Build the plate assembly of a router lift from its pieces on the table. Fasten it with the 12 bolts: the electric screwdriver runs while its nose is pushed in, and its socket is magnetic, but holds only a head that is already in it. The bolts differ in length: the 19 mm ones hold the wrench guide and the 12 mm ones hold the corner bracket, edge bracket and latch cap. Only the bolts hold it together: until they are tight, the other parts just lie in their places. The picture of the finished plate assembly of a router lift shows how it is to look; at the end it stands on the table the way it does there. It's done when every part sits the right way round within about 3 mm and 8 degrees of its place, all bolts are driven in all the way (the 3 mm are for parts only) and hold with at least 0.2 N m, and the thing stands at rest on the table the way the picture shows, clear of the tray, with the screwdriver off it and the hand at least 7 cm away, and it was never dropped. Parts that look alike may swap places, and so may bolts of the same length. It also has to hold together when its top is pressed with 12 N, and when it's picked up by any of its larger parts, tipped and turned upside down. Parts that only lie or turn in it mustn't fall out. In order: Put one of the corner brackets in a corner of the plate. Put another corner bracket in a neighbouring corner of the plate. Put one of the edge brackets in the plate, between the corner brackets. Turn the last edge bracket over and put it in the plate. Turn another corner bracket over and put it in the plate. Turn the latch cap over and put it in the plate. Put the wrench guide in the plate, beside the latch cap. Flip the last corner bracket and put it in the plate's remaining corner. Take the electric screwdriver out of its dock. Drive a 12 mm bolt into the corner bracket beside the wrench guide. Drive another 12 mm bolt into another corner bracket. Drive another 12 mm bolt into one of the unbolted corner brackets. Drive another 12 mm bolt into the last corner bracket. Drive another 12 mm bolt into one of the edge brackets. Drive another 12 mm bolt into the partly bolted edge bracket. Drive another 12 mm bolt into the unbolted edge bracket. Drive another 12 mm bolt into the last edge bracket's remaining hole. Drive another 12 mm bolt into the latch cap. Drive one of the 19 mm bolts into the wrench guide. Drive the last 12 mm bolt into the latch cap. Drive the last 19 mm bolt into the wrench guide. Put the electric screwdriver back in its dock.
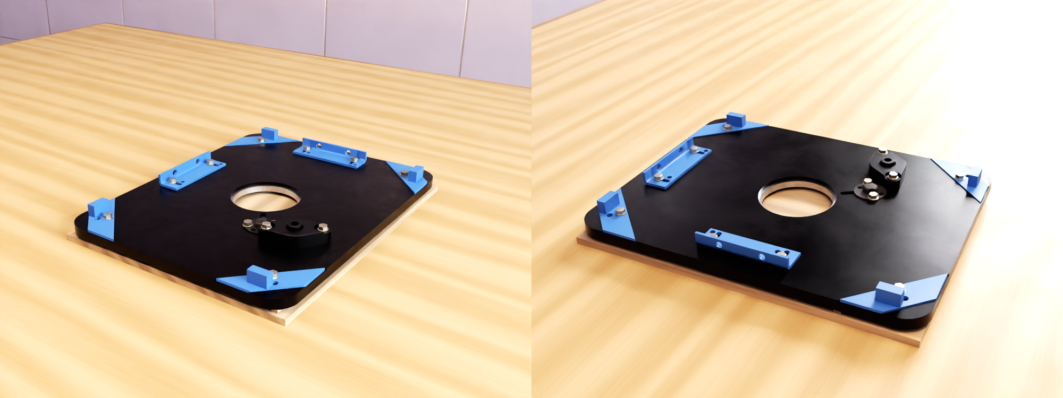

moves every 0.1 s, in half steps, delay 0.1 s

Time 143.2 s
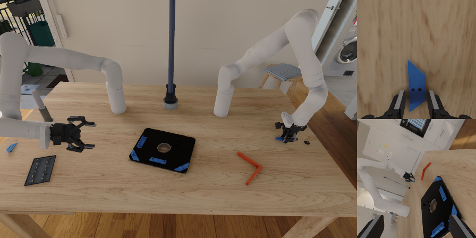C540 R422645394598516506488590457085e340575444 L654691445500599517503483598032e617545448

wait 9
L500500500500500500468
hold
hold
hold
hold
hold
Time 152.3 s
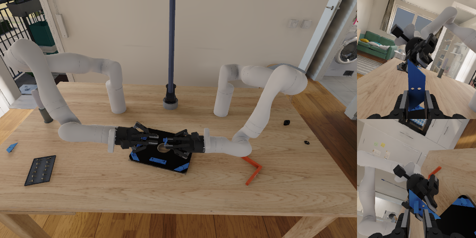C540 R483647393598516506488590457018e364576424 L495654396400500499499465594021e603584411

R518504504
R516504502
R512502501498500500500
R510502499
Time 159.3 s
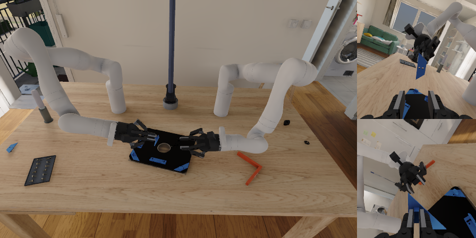C540 R479650399595530506478583449007e365567429 L514655398400507498495461592040e612578417

R493514549481492532500 L608512514517498472500e509432547
R491516549481490532500 L608510516517498472500
R490518547481490534500 L608508518517498472500
R491518549481488534500 L608508520517496472500
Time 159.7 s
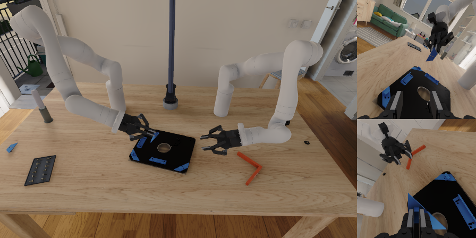C540 R477653410586551506464568437007e373552438 L537657401403526497485452586039e616565427

R491518549483488534500 L608508520517496472500
R489518549483488532500 L610512519517496472500
R488518547483486532500 L610516517517494472500
R489518547485486534500 L612516519515492472500e493470527
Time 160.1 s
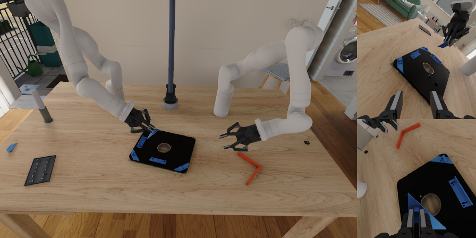C540 R475657420571570505456550426007e385538449 L560660405410544498471446579039e617555437

R490518547487486533500 L615514521515492470500
R489516549487484533500 L613514523515492470500
R487516550487482533500 L611518521515492472500
R489514549487482535500 L613518521513490473500
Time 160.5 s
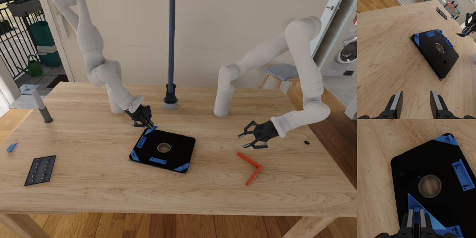C540 R473661430552585505455532416007e400529460 L583663410421561498455445570039e617549443

R490514547489484535500 L613514521513490471500
R491514549491484533500 L609510522513488471500
R490514547493482531500 L603508522511488473500
R491514549493482531500 L599510525512488475500e493492507
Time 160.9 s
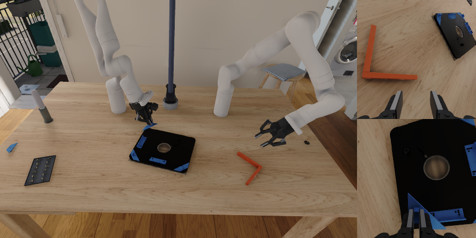C540 R470664440531595503461516409007e414524471 L606665414435576498439449561039e617546447

R491516549493482533500 L593510523510488475500
R489526547493484531500 L591512523509488473500
R488546541495484529500 L601512526509486471500
R489564533496486524500 L610510532509486471500
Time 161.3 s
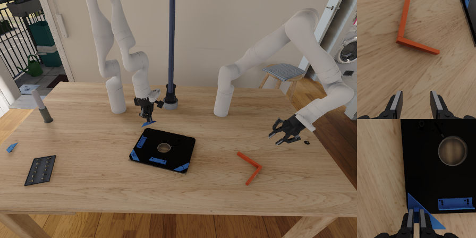C540 R468671451507600501471503404007e428524476 L629668420452588499423459549039e617545449

R492566519497492514500 L616508535507486473500
R495556509499498506500 L616508535507484473500e506504501
R496538504 L614510539507484471500
R500524502 L608510536505484471500
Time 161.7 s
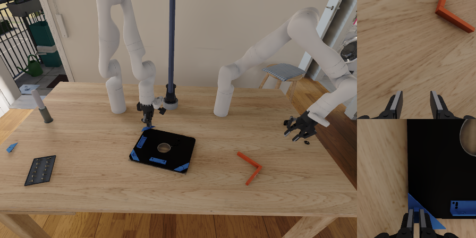C540 R467682453500600500475500403007e439528470 L650669427467595499413470539039e619545450

R500514500 L604510536505484471500
R500510500 L604510536503484472500
R500506498 L604514534503484472500e510510495
L598526533503484474500
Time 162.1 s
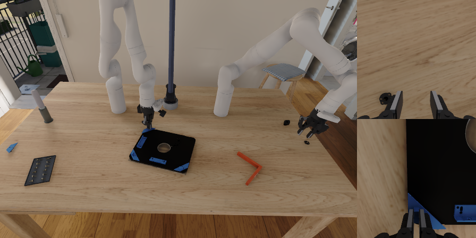C540 R467685453500600500475500403007e442530468 L675672436489599499404490526039e622546450

L573556523502488480500
L550574517501492486500
L523568512501496492500
L504550504
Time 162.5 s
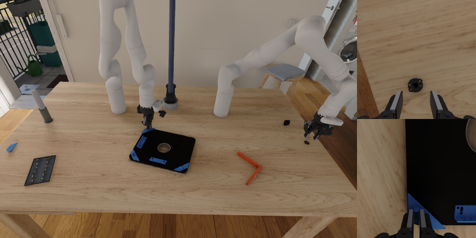C540 R467685453500600500475500403007e443530468 L687683440499600500402499520039e627552448

L496536500
L494528503
L496518496
L498510496
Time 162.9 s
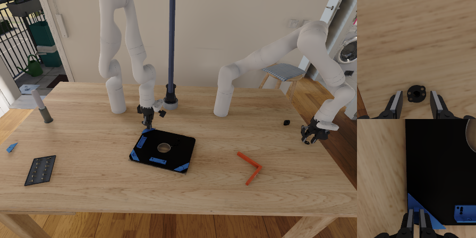C540 R467685453500600500475500403007e443530468 L687690440500600501402500520039e630555446

L498506498
L500504500
L500504500
L500504500
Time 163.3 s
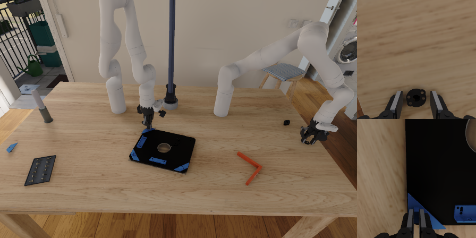C540 R467685453500600500475500403007e442530468 L686692440500600500402500520039e631556446

hold
hold
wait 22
R500502500502500502500 L502500500500500500461
R500504500504500504500
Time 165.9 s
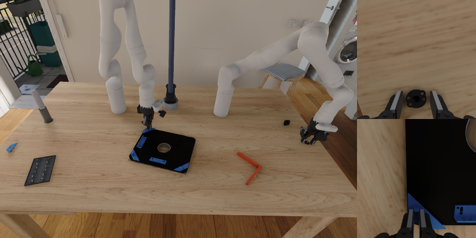C540 R467685453500600500475500403007e442530468 L686692440500600500402500520039e631556446

R500504502507500505500
R502502502509500505500
R502502500506500503500
R500504500504500502500
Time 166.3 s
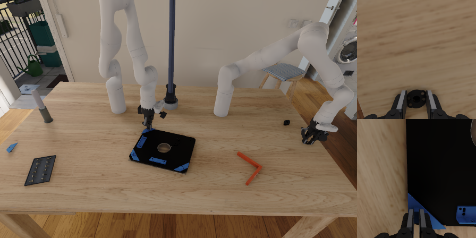C540 R467685453497600504475503403007e443532465 L687692440500600500402500520027e631556446

hold
hold
R500500498
R502500498496500498500
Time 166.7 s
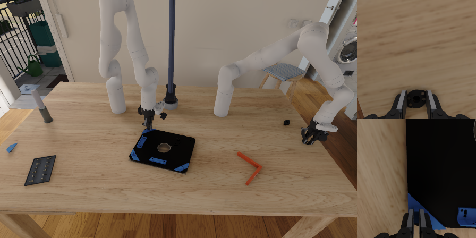C540 R467686453497600506474505403007e444533463 L687692440500600500402500520027e631556446

R502502498494500497500
R500502502493500495500
R500502502494500497500
R500502502494498497500
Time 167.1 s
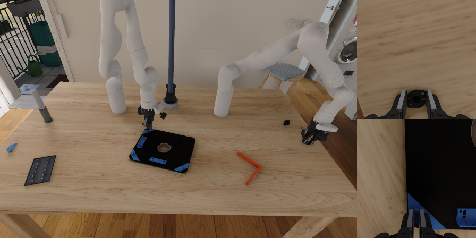C540 R467686453499600503474502403007e444532465 L687692440500600500402500520027e631556446

hold
hold
hold
hold
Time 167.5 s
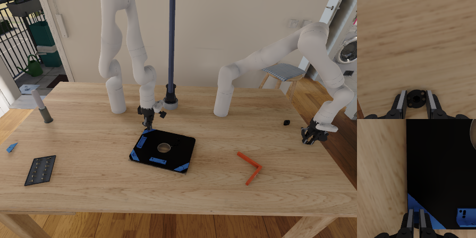C540 R467686453500600500475500403007e444531467 L687692440500600500402500520027e631556446

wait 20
R500502500500500500514
R500502500500500500511
hold
hold
hold
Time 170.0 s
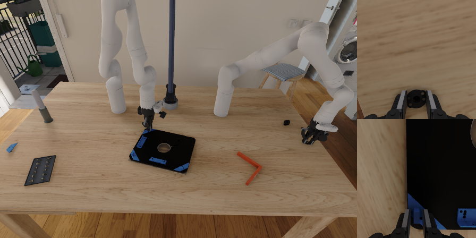C540 R467687453500600500475500403018e445532466 L687692440500600500402500520027e631556446

hold
R500490500 L498490500e494498497
R500476500 L498474500
R500452496500502498500 L496450496500498502500
R499430494500502496500 L490426497500498504500
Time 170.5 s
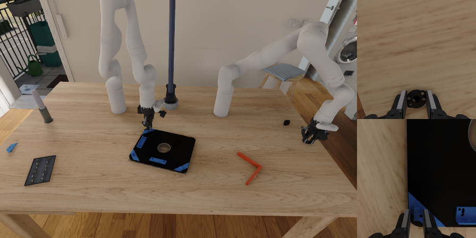C540 R467684453500600500475500403018e442530468 L686689440500600500402500520027e630555446

R498426484501504490505 L473420491501496508500
R497444474502508482500 L452436485501492512500
R499464464504510476500 L438458480502490516500
R501478464505510473500 L431472476502488518500e473492491
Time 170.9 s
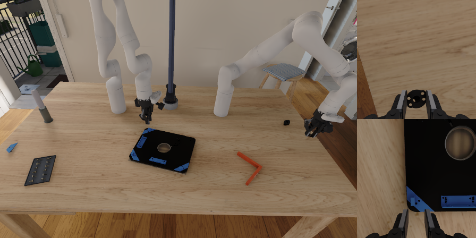C540 R467671450508600500472502404022e427524476 L681675438496600500401496516027e623548449

R503488464503510474500 L427486471502488520500
R503494464503510474500 L423494469504488520500
R501494464503510472500 L423494473502488520500
R502492460503510472500 L419490476502488520500
